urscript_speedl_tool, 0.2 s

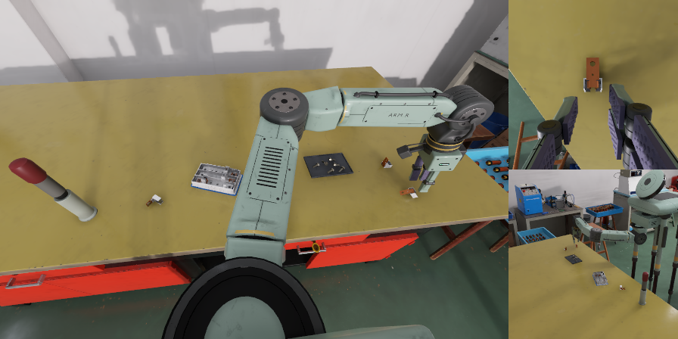R 487 472 342, 27 96 -5, 20 0 98, 31. Base. Camera 542, 0 77 63, 100 0 0

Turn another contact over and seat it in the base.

speedl(in_tool([0.007, 0.003, 0.054, -0.01, 0.00, -0.03]), a=5)
rq_move(190)
set_base([0.000, 0.000, 0.00])
